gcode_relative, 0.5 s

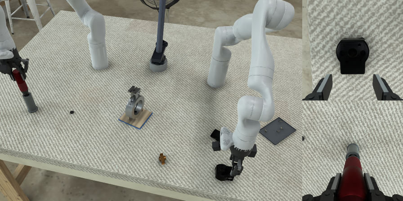R 474 -525 217, 0 1 -100, 33 -95 -1, 34. L 617 423 79, -1 0 -100, -100 -7 1, 62. Camera 1250 253 989, -69 -16 -70, -23 97 0

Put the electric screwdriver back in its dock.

T1 G91 G1 X-0.2 Y0.3 Z-13.6 A0.1 B0.1 C0.3 S24.5
